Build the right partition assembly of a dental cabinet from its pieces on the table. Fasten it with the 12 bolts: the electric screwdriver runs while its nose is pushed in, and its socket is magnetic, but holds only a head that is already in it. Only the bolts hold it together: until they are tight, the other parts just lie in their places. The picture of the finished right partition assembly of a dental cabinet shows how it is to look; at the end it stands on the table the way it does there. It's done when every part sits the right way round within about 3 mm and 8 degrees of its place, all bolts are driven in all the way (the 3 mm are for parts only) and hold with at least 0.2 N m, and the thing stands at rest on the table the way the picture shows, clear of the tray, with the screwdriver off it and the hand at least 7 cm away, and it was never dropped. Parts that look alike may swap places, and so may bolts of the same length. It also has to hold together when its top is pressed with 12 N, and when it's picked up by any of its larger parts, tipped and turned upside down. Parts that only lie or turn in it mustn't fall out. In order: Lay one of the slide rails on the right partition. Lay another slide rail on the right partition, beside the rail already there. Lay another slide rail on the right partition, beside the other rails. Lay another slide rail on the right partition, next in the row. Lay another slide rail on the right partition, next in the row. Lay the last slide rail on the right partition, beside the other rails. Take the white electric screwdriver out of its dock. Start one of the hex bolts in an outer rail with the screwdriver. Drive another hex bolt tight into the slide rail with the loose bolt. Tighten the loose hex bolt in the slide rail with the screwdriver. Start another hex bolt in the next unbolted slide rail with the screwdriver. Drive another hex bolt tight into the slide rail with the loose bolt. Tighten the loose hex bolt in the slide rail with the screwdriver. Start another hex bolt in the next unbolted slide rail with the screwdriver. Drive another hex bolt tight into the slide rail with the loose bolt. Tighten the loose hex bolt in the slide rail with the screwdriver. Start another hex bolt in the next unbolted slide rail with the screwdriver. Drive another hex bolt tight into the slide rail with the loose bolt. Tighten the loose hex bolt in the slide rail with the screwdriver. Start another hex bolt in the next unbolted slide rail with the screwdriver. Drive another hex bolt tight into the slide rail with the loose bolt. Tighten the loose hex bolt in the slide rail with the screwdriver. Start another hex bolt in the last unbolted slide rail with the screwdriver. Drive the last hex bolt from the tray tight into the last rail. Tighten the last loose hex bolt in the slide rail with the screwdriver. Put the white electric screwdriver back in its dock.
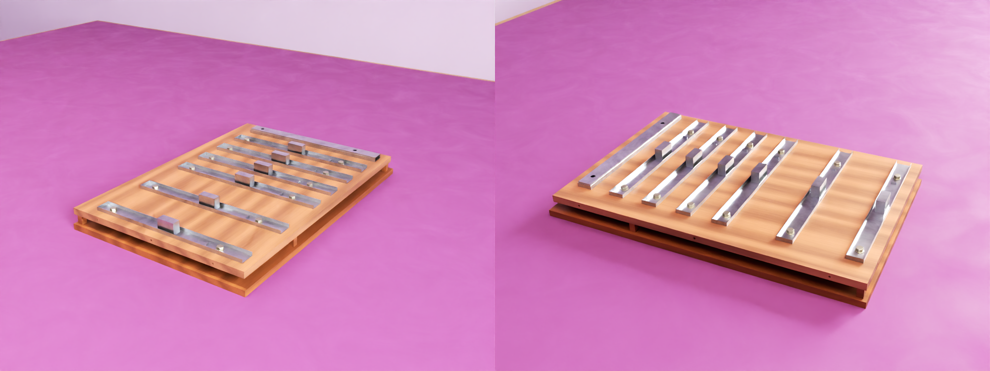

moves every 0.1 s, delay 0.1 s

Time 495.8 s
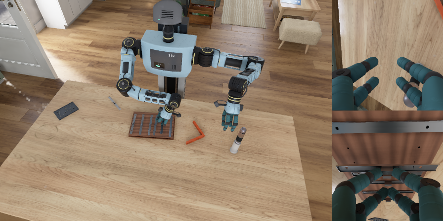C551 R494775452459591502491498400013t518485631i519514630m481506630r481494630e443721475 L580721402493589454506546588028t519522631i519478631m481478631r481522631e627693490

R488513501e491493497
R489515502
R493513502e496494499
R497510502
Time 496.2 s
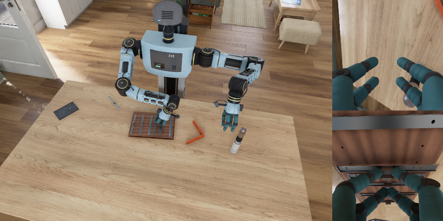C551 R491778452458591502490498400013t518485631i519514630m481506630r481494630e440720475 L580721402493589454506546588028t519522631i519478631m481478631r481522631e627694490

R499506501e501492497
R499504501
R499503501e501492497
hold
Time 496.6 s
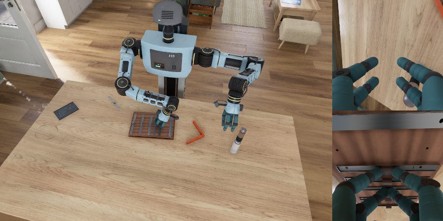C551 R490781452458591503490498400013t518485631i519514630m481506630r481494630e440718474 L580721402493589454506546588028t519522631i519478631m481478631r481522631e627694490

hold
hold
hold
hold
hold
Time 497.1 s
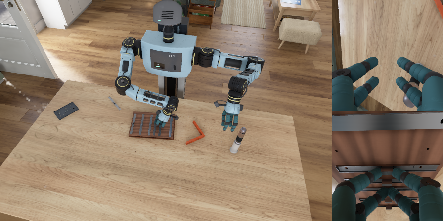C551 R490781452459591503490499400013t518485631i519514630m481506630r481494630e440716474 L580721402492589454506546588028t519522631i519478631m481478631r481522631e627694490

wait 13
R499500501e501496499
hold
hold
Rt500503499i500495498m500495498r500504498
Rt500501500i500499500m500499500r500501500
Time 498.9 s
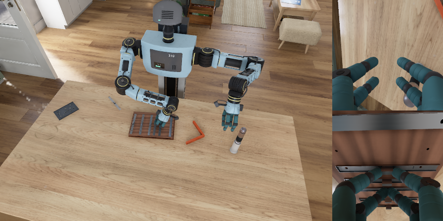C551 R490781452459591503490498400013t518485631i519514630m481506630r481494630e440715473 L580721402492589454506546588028t519522631i519478631m481478631r481522631e627694490

Rt500498500i500502500m500502500r500498500
Rt500497500i500503500m500503500r500498500
Ri500502500
hold
R499499501t500497500i500503500m500502500r500497500
Rt500496500i500504500m500502500
